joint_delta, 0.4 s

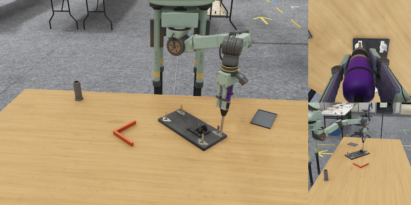R joints -64 104 80 82 -102 -102 114, 752 208 186, 0 0 -100, 71 -70 0, 36. Torso joints 604. Base. Camera 1823 18 788, -86 -9 -50, -10 100 -1

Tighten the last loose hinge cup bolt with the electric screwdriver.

R498496502505505503499484
